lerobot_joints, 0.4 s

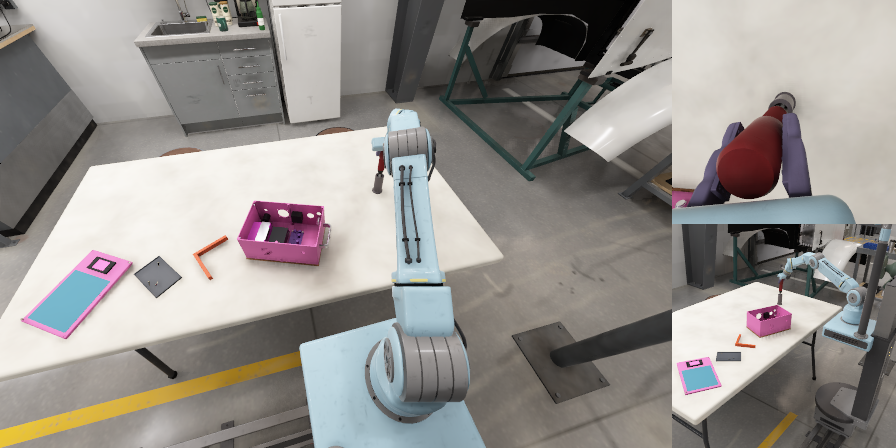R joints 15 65 -15 51 14 48 142, 793 -253 965, 44 -8 -89, -15 -99 1, 34. Torso joints 586. Base. Camera 14 165 1568, 61 -16 -78, -25 -97 0
{"j1.pos": 14.5, "j2.pos": 64.7, "j3.pos": -14.9, "j4.pos": 51.3, "j5.pos": 14.4, "j6.pos": 47.6, "j7.pos": 141.5, "grip.pos": 48, "t1.pos": 586.3, "forward.pos": 0.0, "left.pos": 0.0, "turn_left.pos": 0.0}

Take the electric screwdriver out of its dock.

{"j1.pos": 14.1, "j2.pos": 61.1, "j3.pos": -17.3, "j4.pos": 47.9, "j5.pos": 11.5, "j6.pos": 56.0, "j7.pos": 141.0, "grip.pos": 0, "t1.pos": 586.3, "forward.pos": 0.0, "left.pos": 0.0, "turn_left.pos": 0.0}
